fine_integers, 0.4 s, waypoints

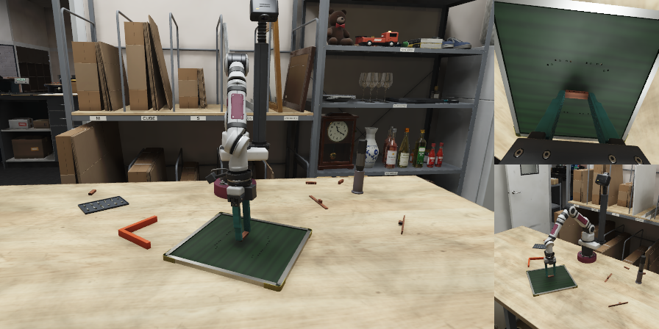R 434 -20 800, 4 8 -100, -86 52 0, 45. Camera 1264 -126 1212, -96 13 -25, 13 99 2
43358,-2031,80025,-15084,26694,678,4533

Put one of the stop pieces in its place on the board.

43573,-1930,78865,-15075,26684,769,3957
